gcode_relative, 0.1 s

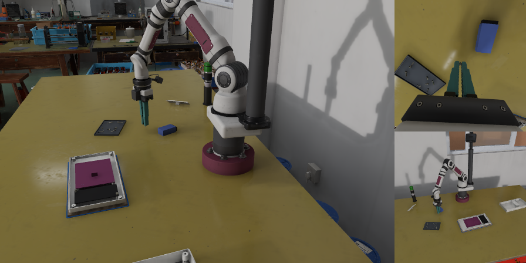R 244 -301 807, 0 -1 -100, -47 88 -1, 5. Camera 314 918 1303, -20 -89 -41, -97 22 0

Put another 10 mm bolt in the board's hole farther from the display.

G91 G1 X14.8 Y15.4 Z5.3 A0.2 B0.0 C1.5 S0.0
